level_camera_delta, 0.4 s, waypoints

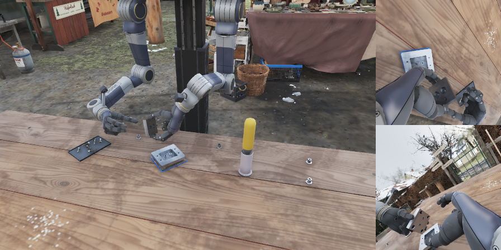R -248 534 860, 95 16 -28, -23 -28 -93, 83, tips 15 -2 124, 23 96 126, 6 96 126, -10 41 62, -22 40 56. L -154 531 838, -92 28 28, -14 -88 45, 55, tips 15 -14 124, 23 -83 125, 6 -83 125, -10 -43 56, -22 -41 51. Base. Camera 662, -2 54 84, 100 4 0

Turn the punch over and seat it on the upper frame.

R501518491517505524499t500499500i500500500m500500500r500500503l500500502 L517508484477511454485t503464491i499520497m500520495r500500500l500500500 B500500500
